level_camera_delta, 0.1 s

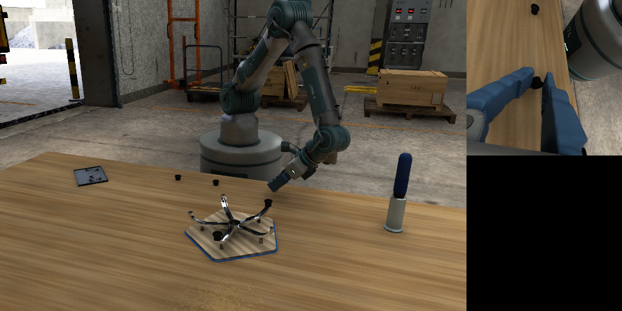R 142 469 1064, -51 73 46, 56 -13 82, 20. Base. Camera 1265, 0 34 94, 100 -1 0

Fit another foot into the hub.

R495483471498499488480 B500500500
